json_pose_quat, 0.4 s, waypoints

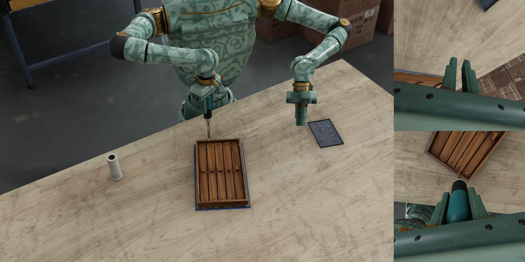R 478 -121 219, 0 1 -100, 58 -82 -1, 31. L 547 224 106, 61 -21 -76, 72 53 44, 11. Base. Camera 1769 -416 1374, -71 14 -69, 24 97 -5
{"right": {"position": [0.478, -0.121, 0.219], "rotation": [0.003, -0.953, -0.302, -0.001], "gripper": 0.031}, "left": {"position": [0.547, 0.224, 0.106], "rotation": [0.339, 0.478, 0.807, 0.069], "gripper": 0.011}, "base": [0.000, 0.000, 0.000]}

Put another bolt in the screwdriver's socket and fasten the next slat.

{"right": {"position": [0.479, -0.120, 0.220], "rotation": [0.003, -0.953, -0.302, 0.000], "gripper": 0.000}, "left": {"position": [0.559, 0.271, 0.094], "rotation": [0.243, 0.165, 0.955, -0.041]}}
